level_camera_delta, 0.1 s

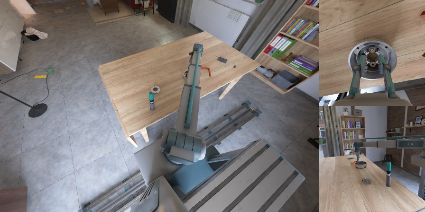R 324 740 886, 0 100 0, 96 0 26, 33. Base. Camera 844, 0 85 52, 100 0 0

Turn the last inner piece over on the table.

R500484500500500500500 B500500500
